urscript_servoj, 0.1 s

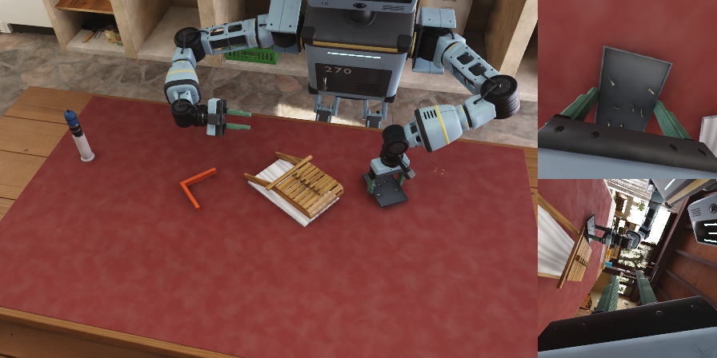R joints 87 78 -69 97 -5 72 -40, 454 -297 241, 0 100 0, -50 0 86, 30. L joints 127 36 -118 114 -95 66 -73, 445 159 23, -2 0 -100, 49 -87 -1, 96. Torso joints 369. Base. Camera 1567 51 1241, -65 -17 -74, -21 98 -3
servoj([1.5228, 1.3628, -1.1981, 1.6929, -0.0798, 1.2551, -0.7051]) # right
rq_move(186) # right
servoj([2.2125, 0.6202, -2.0611, 1.9839, -1.6508, 1.1457, -1.2731]) # left
rq_move(33) # left
set_torso([0.369])
set_base([0.000, 0.000, 0.0000])

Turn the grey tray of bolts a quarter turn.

servoj([1.5224, 1.3641, -1.1983, 1.6940, -0.0795, 1.2551, -0.7058]) # right
servoj([2.2091, 0.6228, -2.0617, 1.9847, -1.6548, 1.1448, -1.2658]) # left
rq_move(71) # left
